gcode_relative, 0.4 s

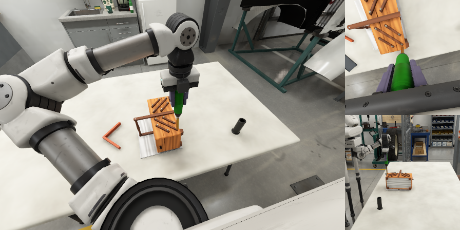R 572 -137 341, 0 0 -100, -2 -100 0, 33. Base. Head -16 49. Camera 245 -21 669, 63 -18 -76, -27 -96 0

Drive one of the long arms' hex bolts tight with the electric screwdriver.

G91 G1 X9.9 Y-0.3 Z-4.1 A0.0 B0.0 C0.0 S22.7
